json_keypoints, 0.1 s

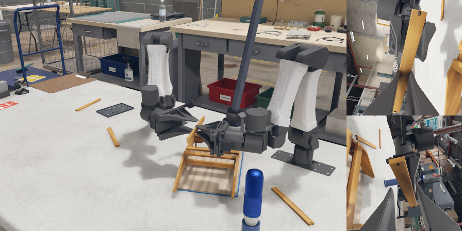R 312 41 154, 18 98 0, 1 0 100, 36. L 334 73 158, 35 -94 -1, 0 1 -100, 15. Camera 1150 657 618, -71 -59 -38, -64 77 -2
{"right": {"points": [290.3, -77.1, 153.3, 311.5, 41.1, 125.8, 312.1, 40.9, 181.5]}, "left": {"points": [291.9, 185.4, 158.5, 333.9, 73.1, 140.1, 333.9, 72.8, 175.3]}}

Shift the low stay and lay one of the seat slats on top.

{"right": {"points": [287.9, -78.5, 152.1, 308.9, 39.5, 124.0, 309.8, 39.5, 179.8]}, "left": {"points": [291.8, 185.4, 158.4, 333.9, 73.1, 145.1, 333.8, 72.9, 170.3]}}
